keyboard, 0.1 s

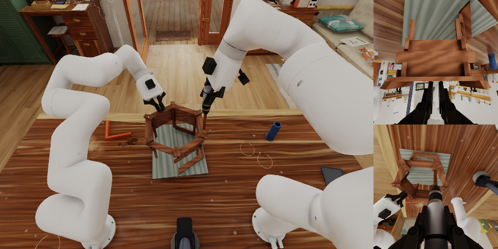R 72 402 462, -33 94 -8, 21 -1 -98, 30. L -128 603 612, 49 55 -68, 81 -1 59, 11. Camera 804, 0 77 64, 100 0 0

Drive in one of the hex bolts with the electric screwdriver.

R> f5 w1 x29
